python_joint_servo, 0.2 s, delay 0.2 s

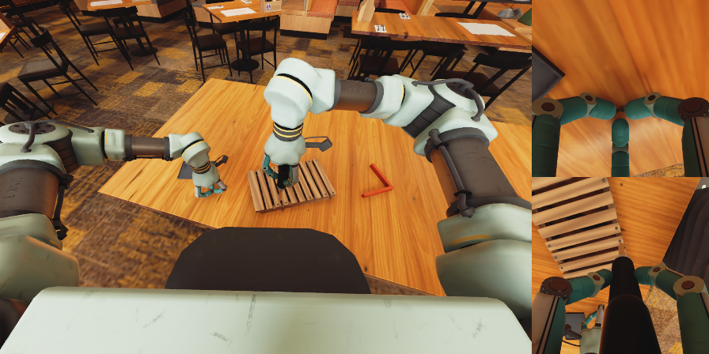R joints 90 20 -81 118 -128 122 86, 391 -36 214, 0 0 -100, -87 50 0, 22, tips 0 -17 146, 20 13 146, -14 8 147. L joints 83 42 -111 105 -125 79 -56, 458 218 7, 0 0 -100, -18 -98 0, 12, tips 0 14 133, 12 -7 133, -12 -7 133. Torso joints 342. Base. Camera 100 3 607, 58 1 -81, 2 -100 0
right.servo_j([1.568, 0.345, -1.409, 2.053, -2.236, 2.125, 1.504])
right.gripper.move(0.022)
right.move_thumb(0.000, -0.017, 0.146)
right.move_index(0.020, 0.013, 0.146)
right.move_middle(-0.014, 0.008, 0.147)
left.servo_j([1.451, 0.728, -1.937, 1.835, -2.181, 1.383, -0.976])
left.gripper.move(0.012)
left.move_thumb(0.000, 0.014, 0.133)
left.move_index(0.012, -0.007, 0.133)
left.move_middle(-0.012, -0.007, 0.133)
torso.move(0.342)
base.move(0.000, 0.000, 0.000)

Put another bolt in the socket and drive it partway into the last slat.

right.servo_j([1.570, 0.344, -1.409, 2.050, -2.234, 2.126, 1.502])
right.gripper.move(0.008)
right.move_thumb(0.001, 0.002, 0.136)
right.move_index(-0.007, -0.003, 0.127)
right.move_middle(0.010, -0.002, 0.132)
left.servo_j([1.425, 0.720, -1.938, 1.810, -2.191, 1.361, -0.976])
left.move_thumb(0.000, 0.014, 0.132)
left.move_index(0.012, -0.007, 0.132)
left.move_middle(-0.013, -0.007, 0.133)
